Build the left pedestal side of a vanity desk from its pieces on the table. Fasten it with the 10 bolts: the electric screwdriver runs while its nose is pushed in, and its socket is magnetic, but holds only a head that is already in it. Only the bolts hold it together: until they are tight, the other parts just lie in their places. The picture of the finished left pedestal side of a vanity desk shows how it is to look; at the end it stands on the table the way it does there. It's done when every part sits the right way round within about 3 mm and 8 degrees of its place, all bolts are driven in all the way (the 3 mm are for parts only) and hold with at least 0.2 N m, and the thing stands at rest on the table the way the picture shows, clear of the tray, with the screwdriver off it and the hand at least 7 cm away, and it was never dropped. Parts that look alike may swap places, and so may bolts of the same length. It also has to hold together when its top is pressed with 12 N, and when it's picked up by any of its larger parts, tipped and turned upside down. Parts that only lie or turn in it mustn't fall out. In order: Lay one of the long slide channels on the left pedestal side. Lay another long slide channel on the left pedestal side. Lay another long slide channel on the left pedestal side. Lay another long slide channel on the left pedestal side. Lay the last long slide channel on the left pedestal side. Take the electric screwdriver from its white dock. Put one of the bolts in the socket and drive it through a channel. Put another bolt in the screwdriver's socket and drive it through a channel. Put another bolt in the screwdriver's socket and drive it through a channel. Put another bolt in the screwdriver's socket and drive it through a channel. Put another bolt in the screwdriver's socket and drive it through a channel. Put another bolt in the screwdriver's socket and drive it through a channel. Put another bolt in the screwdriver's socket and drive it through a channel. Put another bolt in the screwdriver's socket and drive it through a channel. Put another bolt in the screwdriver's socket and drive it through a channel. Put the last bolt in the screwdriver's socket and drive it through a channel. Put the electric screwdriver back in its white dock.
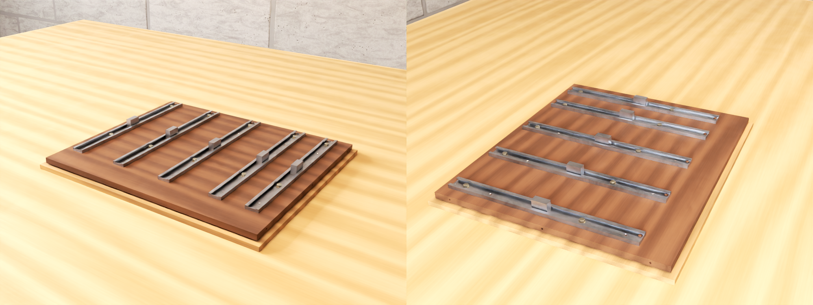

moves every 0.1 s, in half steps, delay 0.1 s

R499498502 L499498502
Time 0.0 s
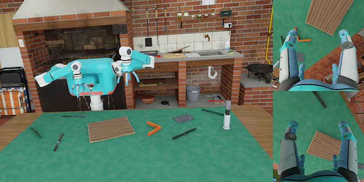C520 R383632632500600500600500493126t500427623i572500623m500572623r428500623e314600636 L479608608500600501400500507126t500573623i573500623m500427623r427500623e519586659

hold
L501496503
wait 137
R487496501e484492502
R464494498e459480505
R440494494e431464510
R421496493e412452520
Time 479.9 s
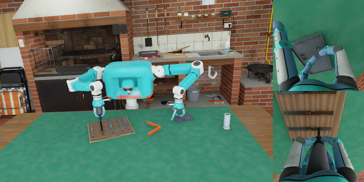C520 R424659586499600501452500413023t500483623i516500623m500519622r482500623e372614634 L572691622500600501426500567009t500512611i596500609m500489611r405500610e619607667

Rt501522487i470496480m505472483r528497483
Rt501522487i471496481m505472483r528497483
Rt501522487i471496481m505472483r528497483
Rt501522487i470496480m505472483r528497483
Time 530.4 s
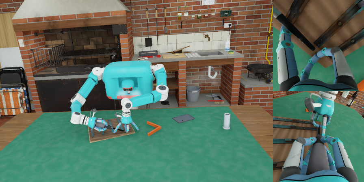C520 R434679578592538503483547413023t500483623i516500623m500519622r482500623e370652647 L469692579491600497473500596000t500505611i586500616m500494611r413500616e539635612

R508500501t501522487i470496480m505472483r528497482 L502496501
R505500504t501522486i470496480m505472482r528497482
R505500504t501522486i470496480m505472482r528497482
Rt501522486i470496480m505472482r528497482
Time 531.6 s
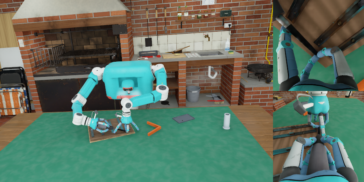C520 R437680577593538503474568431022t500484623i516500623m500519622r482500623e372653646 L470692578491600497473500596000t500505611i586500616m500494612r413500616e539635612

R501496503551520502500t501522487i471496482m505472482r528497482
R501496503551522502500t501522487i471496481m505472482r528497482
R502496501551522502500t501522487i471496481m505471482r528497482
R501498503551520502500t501522487i471496481m505471482r528497482e495488496
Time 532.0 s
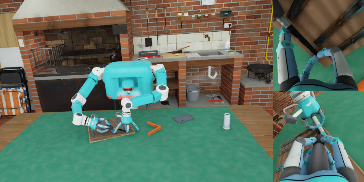C520 R437680577593538503466588467022t500484623i516500623m500519622r482500623e371652646 L470692578491600497473500596000t500505610i586500616m500493612r413500616e539635612

R501496503551520502500t501522487i471496481m505471482r528497482
R501496503551520502500t501521487i471496481m505471482r528497482
R501496503549520503500t501521487i471496481m505471482r528497482
R501496503544518503500t501521487i471496481m505471482r528497482
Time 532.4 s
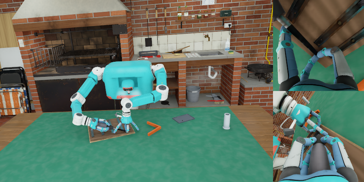C520 R437680577593537504463593508023t500484623i516500623m500519622r482500623e371650645 L469692578491600497473500596000t500505611i586500616m500493612r413500616e539635612

R503496503536514502500t501521487i471496481m505471482r528497482 Lt500498499
R502496505526510500500t501521487i470497481m505471482r528497483 Lm500505497
R502496505496500498500t501521487i471497481m505471482r528497483
R501496507465486501500t501521487i470497480m505471482r528497482 L499498502
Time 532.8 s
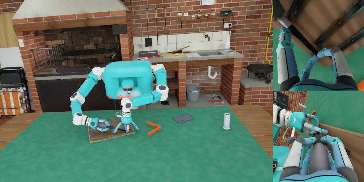C520 R437680578593537504465586537023t500484623i516500623m500519622r482500623e370649645 L470692578491600497473500596000t500505611i586500616m500494612r413500616e539635612

R503494508442476500500t501521487i470497480m505471482r528497483
R504494506429472499500t501521487i470497480m505471482r528497483
R502496505427470498500t501521487i470497480m505471482r528497482
R501496503427468498500t501521487i470497480m505471482r528497482e504504500 L499496502
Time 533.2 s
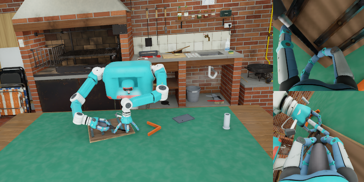C520 R438679578593537503463593505023t500484623i516500623m500519622r482500623e369651647 L470692578491600497473500596000t500505611i586500616m500494612r413500616e539635612

R500496500427470498500t501521487i470497480m505471482r528497482 L499498502
R502496501427470498500t501521487i470497480m505471481r528498482 L500498500m500503498
R502494501429472499500t501521487i470497480m505471482r528498482 Lt500498498
R502494501434474498500t501521487i470497480m505471482r528498482
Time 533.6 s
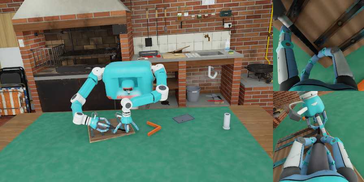C520 R438679579593538503471577443023t500484623i516500623m500519622r482500623e370653647 L469692578491600497473500596000t500505611i586500616m500495611r413500616e539635612

R498494499451480499500t501522487i470497480m505471482r528498482
R494492498468486500500t501522487i470497479m505471482r528498482
R490490498482492501500t501522487i469497479m505471482r528498482
R487490499t501522487i469497479m505471482r528498482
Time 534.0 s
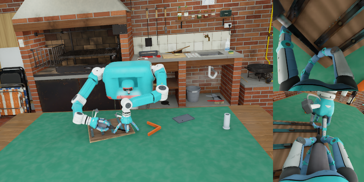C520 R437679578592538503482549415023t500483623i516500623m500519622r482500623e371654647 L469692578491600497473500596000t500505611i586500616m500495611r413500616e539635612

R483490499t501522486i469497479m505471481r528498482
R481492499t501522486i470497479m505471481r528498482 Lm500502499
R487494499t501522487i470497480m505471482r528498482
R496496500t501522487i470497480m505471482r528498482
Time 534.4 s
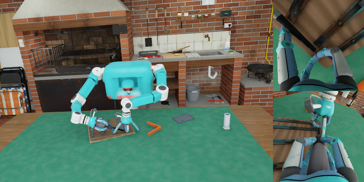C520 R434678578592539503483546413023t500483623i516500623m500519622r482500623e370653647 L469692578491600497473500596000t500504610i586500616m500496610r413500616e539635612

Rt501522486i470497479m505471481r528498482
Rt501522486i470497479m505471481r528498482
Rt501522486i470497479m505471481r528498482
Rt501522486i470497479m505471481r528498482
Rt501522486i470497479m505471481r528498482
Rt501522486i470497479m505471481r528498482
Rt501522486i470497479m505471481r528498482
Rt501522486i470497479m505471481r528498482
Rt501522486i470497479m505471481r528498482
Rt501522486i470497479m505471481r528498482
Rt501522486i470497479m505471481r528498482
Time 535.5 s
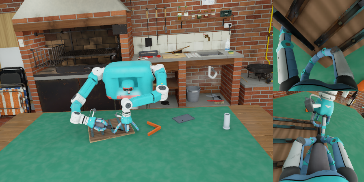C520 R433678577592539503483547413023t500483623i516500623m500519622r482500623e370653647 L469693578491600497473500596000t500505610i586500616m500496610r413500616e539635612

Rt501522486i470497479m505471481r528498482
Rt501522486i470497479m505471481r528498482
Rt501522486i470497479m505471481r528498482
Rt501522486i470497479m505471481r528498482
Rt501522486i470497479m505471481r528498482
Rt501522486i470497479m505471481r528498482
Rt501522486i470497479m505471481r528498482
Rt501522486i470497479m505471481r528498482
Rt501522486i470497479m505471481r528498482
Rt501522486i470497479m505471481r528498482
Rt501522486i470497479m505471481r528498482
Rt501522486i470497479m505471481r528498482
Rt501522486i470497479m505471481r528498482
Rt501522486i470497479m505471481r528498482
Rt501522486i470497479m505471481r528498482
R497494501t501522486i470497479m505471481r528498482 L501494503
R488482502t501522486i470497479m505471481r528498482 L501486503t500501500i503500498m500499500r497500498
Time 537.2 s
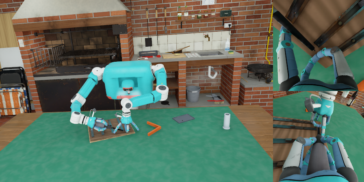C520 R433678577592539503483547413023t500483623i516500623m500519622r482500623e370653647 L469693578491600498473500596000t500505610i586500616m500496610r413500616e539635612

R476468501t501522486i470497479m505471481r528498482 L506474502t500505500i507500495m500494500r493500495
R464456502500500506500t501522486i470497479m505471481r528498482 L513458505t500508501i509500493m500491501r491500493
R457448504500500515500t501522486i470497479m505471481r528498482e463458500 L524446510500498500500i507500494r493500494
R456442506499500534500t501522486i470497479m505471481r528498482 L544446514501492498500
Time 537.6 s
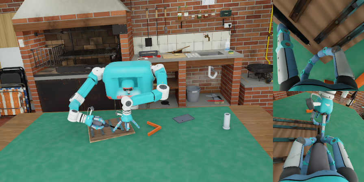C520 R428673577591540503482546413023t500483623i516500623m500519622r482500623e367650647 L471688579491600497473500596003t500509611i592500612m500492610r408500612e541633612

R456440506498500551500t501522486i470497479m505471481r528498482 L562456517503486499500i502500498
R461440505497500564500t501522486i470497479m505471481r528498482 L581474525504476500500i503500497
R462442504499498571500t501522486i470497479m505471481r528498482 L591490531504466500500
R461442505500500574500t501522486i470497479m505471481r528498482 L596498536503462497500
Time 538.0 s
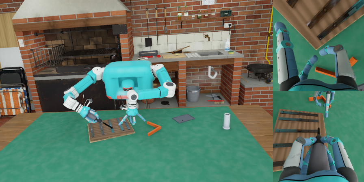C520 R419662578572569502468537413023t500483623i516500623m500519622r482500623e359634646 L483679582492600498463499593012t500512611i594500611m500488611r404500609e555629612

R463440506498500573500t501522486i470497479m505471481r528498482 L598500536503460497500
R462444508496500572500t501522486i470497479m505471481r528498482 L600498535503460497500
R466454510498500566500t501522486i470497479m505471481r528498482 L601496533505460498500e589502541
R473476508499500549500t501522487i470497480m505471481r528498482 L599496533505460498500
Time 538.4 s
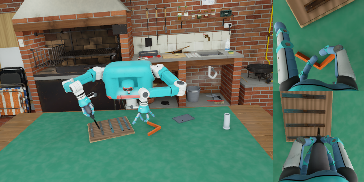C520 R409651579525597501454513412023t500483623i516500623m500519622r482500623e361615640 L505679589494600498437498578012t500513611i594500611m500487611r404500608e575630618

R485498505498500530500t501522487i470497480m505471481r528498482 L597498532503460497500
R494512504501500513500t501522486i470497480m505471481r528498482 L596498529503460497500
R500514504500500504500t501522486i470497480m505471481r528498482e500500500 L596498529503460497500
R503508503t501522486i470497480m505471481r528498482 L600500531503460499500
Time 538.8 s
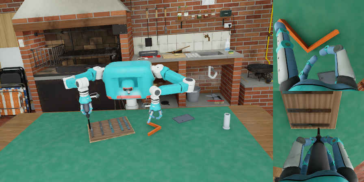C520 R404650580499600501452501412023t500483623i516500623m500519622r482500623e364610638 L526679596496600499417497555012t500513611i594500611m500487611r404500608e593628629

R501498503t501522486i470497480m505471481r528498482 L603500534501460498500
Rt501522486i470497480m505471481r528498482 L604498537502460496500
Rt501522486i470497480m505471481r528498482 L602498536503462497500
Rt501522486i470497480m505471481r528498482 L601498533503462497500
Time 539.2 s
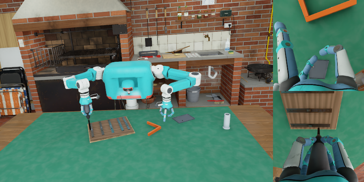C520 R405652580499600501452500412023t500483623i516500623m500519622r482500623e364609638 L548680603498600500404498527012t500513611i594500611m500487611r404500608e609621645

Rt501522486i470497480m505471481r528498482 L597500532502462496500
Rt501522486i470497480m505471481r528498482 L581510529501470498500
Rt501522486i470497480m505471481r528498482 L566524523501478498500
Rt501522486i470497480m505471481r528498482 L546538515501488498500
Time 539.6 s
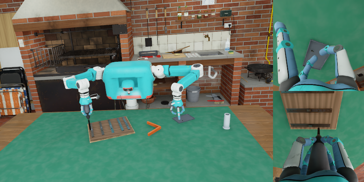C520 R405652580499600501452500412023t500483623i516500623m500519622r482500623e364610638 L568681609500600501400500501012t500513611i594500611m500487611r404500608e617609660

Rt501522486i470497480m505471481r528498482 L528542510500494500500
Rt501522486i470497480m505471481r528498482 L517532507
Rt501522486i470497480m505471481r528498482 L512518503
Rt501522486i470497480m505471481r528498482 L506506502
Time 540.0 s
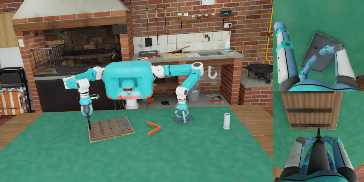C520 R405652580499600501452501412023t500483623i516500623m500519622r482500623e364610638 L576689612500600501400500495012t500513611i594500611m500487611r404500608e618609664

Rt501522486i470497480m505471481r528498482
Rt501522486i470497480m505471481r528498482
Rt501522486i470497480m505471481r528498482
Rt501522486i470497480m505471481r528498482
Rt501522486i470497480m505471481r528498482
Rt501522486i470497480m505471481r528498482
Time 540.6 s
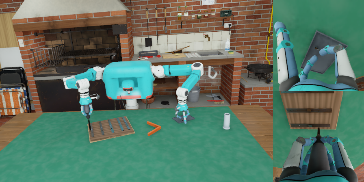C520 R405652580499600501452500412023t500483623i516500623m500519622r482500623e364610638 L577691612500600501400500495012t500513611i594500611m500487611r404500608e619609664

Rt501522486i470497480m505471481r528498482
Rt501522486i470497480m505471481r528498482
Rt501522486i470497480m505471481r528498482
Rt501522486i470497480m505471481r528498482
Rt501522486i470497480m505471481r528498482
Rt501522486i470497480m505471481r528498482
Rt501522486i470497480m505471481r528498482
Rt501522486i470497480m505471481r528498482
Rt501522486i470497480m505471481r528498482
Rt501522486i470497480m505471481r528498482
Rt501522486i470497480m505471481r528498482
R503498503t501522486i470497480m505471481r528498482
R511506505t501522486i470497480m505471481r528498482
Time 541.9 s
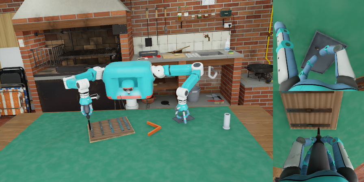C520 R405652580499600501452500412023t500483623i516500623m500519622r482500623e364610638 L577691612500600501400500495012t500513611i594500611m500487611r404500608e619609664

R515512506t501522486i470497480m505471481r528498482
R510512506t501522486i470497480m505471481r528498482
R505506504t501522486i470497480m505471481r528498482
Rt501522486i470497480m505471481r528498482
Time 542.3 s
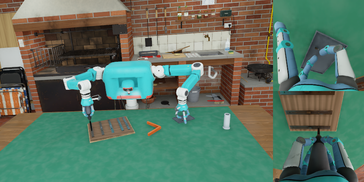C520 R407655581499600501452500412023t500483623i516500623m500519622r482500623e364611638 L577691612500600501400500495012t500513611i594500611m500487611r404500608e619609664

R501496503t501522486i470497480m505471481r528498482
Rt501522486i470497480m505471481r528498482
Rt501522486i470497480m505471481r528498482
Rt501522486i470497480m505471481r528498482
Rt501522486i470497480m505471481r528498482
